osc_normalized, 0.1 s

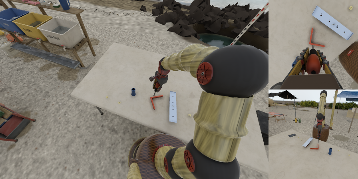R 521 90 226, 0 1 -100, -84 -54 0, 31. Base. Camera 46 204 937, 52 8 -85, 16 -99 0

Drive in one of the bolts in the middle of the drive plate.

[-0.032, -0.137, -0.013, 0.000, 0.000, 0.000, 0.77, 0.000, 0.000, 0.000]
